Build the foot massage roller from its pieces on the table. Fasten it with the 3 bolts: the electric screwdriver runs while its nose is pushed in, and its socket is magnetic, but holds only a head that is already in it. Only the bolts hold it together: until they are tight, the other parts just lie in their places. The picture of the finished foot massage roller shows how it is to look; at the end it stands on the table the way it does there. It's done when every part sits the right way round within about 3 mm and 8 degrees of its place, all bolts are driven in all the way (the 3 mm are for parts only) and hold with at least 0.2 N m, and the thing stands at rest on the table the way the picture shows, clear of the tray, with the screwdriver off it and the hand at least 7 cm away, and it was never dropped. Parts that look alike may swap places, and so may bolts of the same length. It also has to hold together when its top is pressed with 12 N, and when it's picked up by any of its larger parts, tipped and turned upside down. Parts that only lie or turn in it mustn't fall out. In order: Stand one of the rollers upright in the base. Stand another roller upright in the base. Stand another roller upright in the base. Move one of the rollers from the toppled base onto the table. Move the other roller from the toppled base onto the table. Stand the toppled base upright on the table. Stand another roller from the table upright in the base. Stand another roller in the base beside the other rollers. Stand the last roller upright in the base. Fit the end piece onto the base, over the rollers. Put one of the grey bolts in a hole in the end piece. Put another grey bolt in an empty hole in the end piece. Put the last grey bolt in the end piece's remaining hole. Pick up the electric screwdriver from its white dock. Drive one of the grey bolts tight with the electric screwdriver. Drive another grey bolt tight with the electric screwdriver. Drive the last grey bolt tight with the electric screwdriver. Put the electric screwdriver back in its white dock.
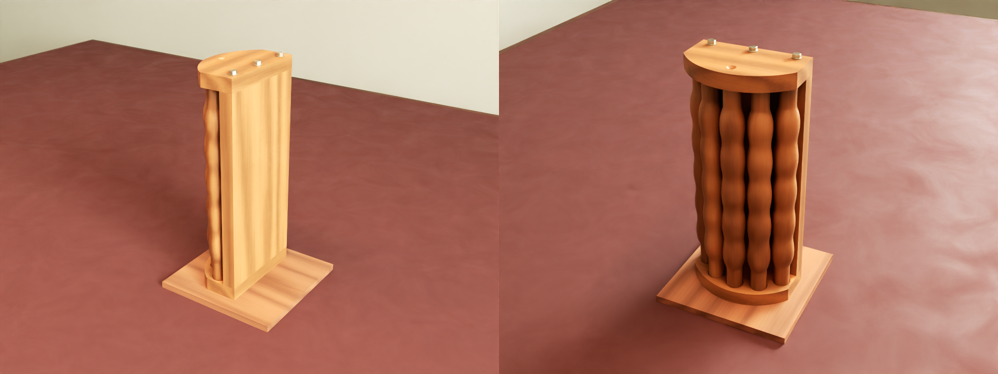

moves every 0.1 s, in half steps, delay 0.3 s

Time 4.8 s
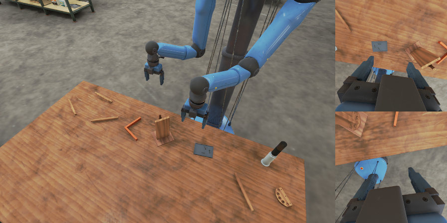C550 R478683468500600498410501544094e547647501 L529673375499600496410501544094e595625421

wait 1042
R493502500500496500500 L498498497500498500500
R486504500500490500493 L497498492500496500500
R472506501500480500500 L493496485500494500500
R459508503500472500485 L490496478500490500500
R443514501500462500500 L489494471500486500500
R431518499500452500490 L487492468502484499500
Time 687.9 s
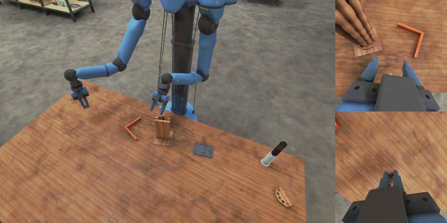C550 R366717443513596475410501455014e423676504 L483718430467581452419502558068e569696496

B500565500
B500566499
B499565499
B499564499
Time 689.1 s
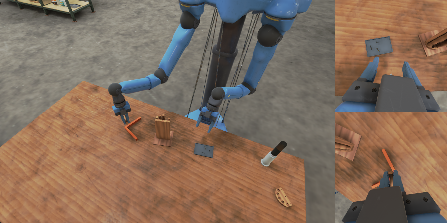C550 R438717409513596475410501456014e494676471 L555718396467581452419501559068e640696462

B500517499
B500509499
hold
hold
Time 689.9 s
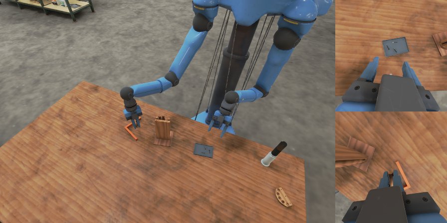C550 R451717403513596475410501456014e505676466 L567718390467581452419502559068e651696457

hold
hold
hold
hold
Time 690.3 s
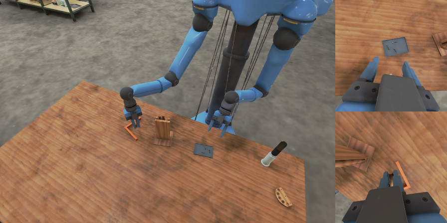C550 R451717403513596475410501456014e505676466 L567718390467581452419502559068e651696457

hold
hold
hold
hold
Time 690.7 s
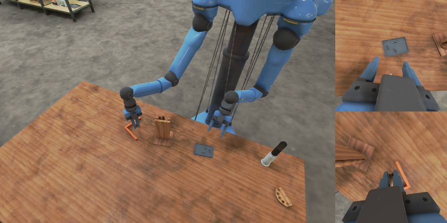C550 R451717403513596475410501456014e505676466 L567718390467581452419502559068e651696457

hold
hold
hold
hold
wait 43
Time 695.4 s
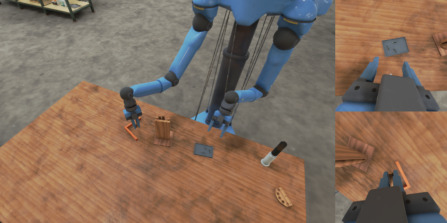C550 R451717403513596475410501456014e505676466 L567718390467581452419502559068e651696457

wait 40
R501498502
R505496504497504499500
R510492508494512499500
R519484514491520496500
R527476521487526494500
R534470528481536493500
R538464533477544493500
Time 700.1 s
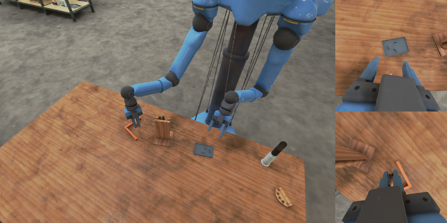C550 R452716404512595473408500460014e506678468 L567718390467581452419502559068e651696457

R541460535475550497500
R543458534471554499500
R545458533468554502500
R547458529468554506500
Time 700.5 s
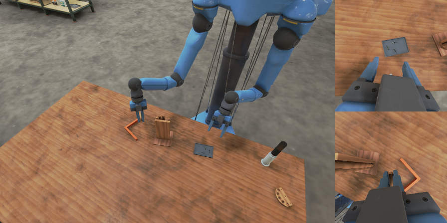C550 R460709411505589455400500491014e520689481 L567718390467581452419502559068e651696457

R550460527469554510500
R554462525466552514500
R557466523464548518500
R560470519465544523500
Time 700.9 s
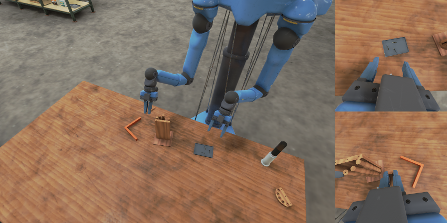C550 R469700417484578440404501527014e535694492 L567718390467581452419502559068e651696457

R555476515467534526500
R551482510468526528500
R545488504472518527500
R539494499474512526500
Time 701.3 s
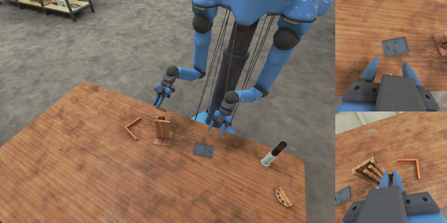C550 R481693422451558434420501560014e559695512 L567718390467581452419502559068e651696457

R537498495476506525500
R539500494477502527500
R538500492475500528500
R535500492474496526500
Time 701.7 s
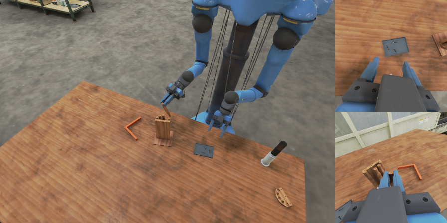C550 R492690424431529434431501572014e561688536 L567718390467581452419502559068e651696457

R531500490474492526500
R527502487472490527500
R525504487474488526500
R523506488475488523500
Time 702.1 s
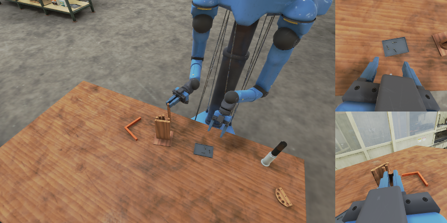C550 R500691422429502430430501571014e555686542 L567718390467581452419502559068e651696457

R519504488479488518500
R514502489481488515500
R510502494486492511500
R508502497493494507500
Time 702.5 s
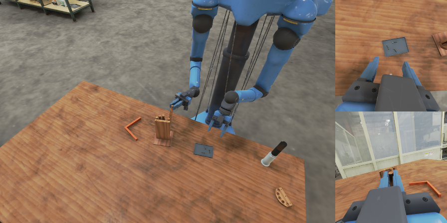C550 R505692419437476426424500565014e555688539 L567718390467581452419502559068e651696457

R504502500497496502500
R500500500498498501500
hold
R500500500
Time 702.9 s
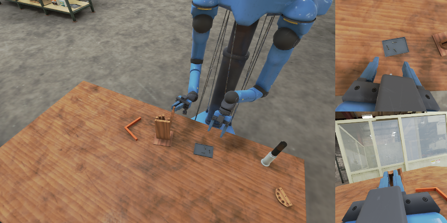C550 R507693418443466425420500560014e555689537 L567718390467581452419502559068e651696457

hold
hold
hold
hold
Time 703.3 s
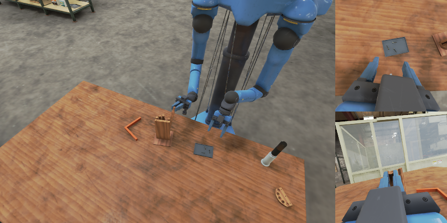C550 R507693418444465425420500560014e556689536 L567718390467581452419502559068e651696457

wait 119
R499500498
R498500497
R494502494
R492506491
R491506489
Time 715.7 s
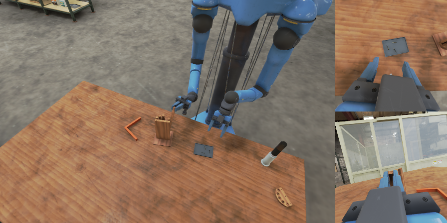C550 R507693418444465425420500560014e556689536 L567718390467581452419502559068e651696457

R491504489
R495506492
R497506495
R499504498
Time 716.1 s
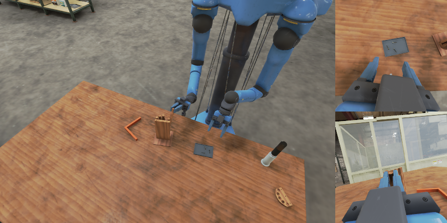C550 R505695416444465425420500560014e556690533 L567718390467581452419502559068e651696457

R500502500
R503502501
R504500502
R502500503
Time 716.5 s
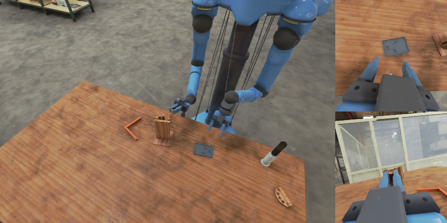C550 R505696415444465425420500560014e556690532 L567718390467581452419502559068e651696457

hold
R498498497503502498500
R495496492507502496500
R489494483512500492500
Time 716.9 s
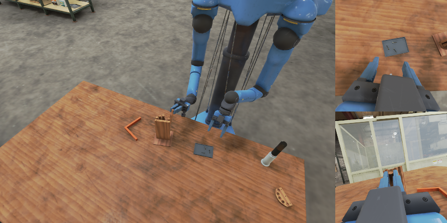C550 R505696415444465425420500560014e556690533 L567718390467581452419502559068e651696457

R486496478517500489500
R484496475519500488500
R480498472519500488500
R477498472517500486500
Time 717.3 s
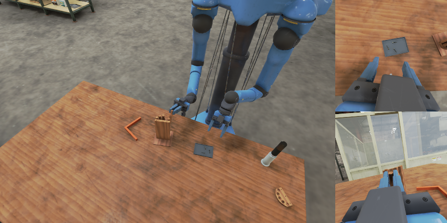C550 R503695412441475423420500561014e556690532 L567718390467581452419502559068e651696457

R479500475516500488500
R484502479512500490500
R489502483507500493500
hold
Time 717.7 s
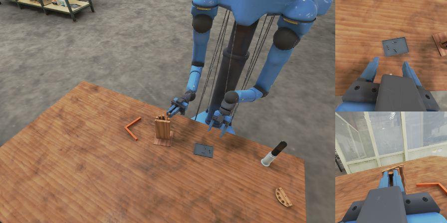C550 R499695406440491420420499560014e557691529 L567718390467581452419502559068e651696457

R499500498502500499500
hold
hold
hold
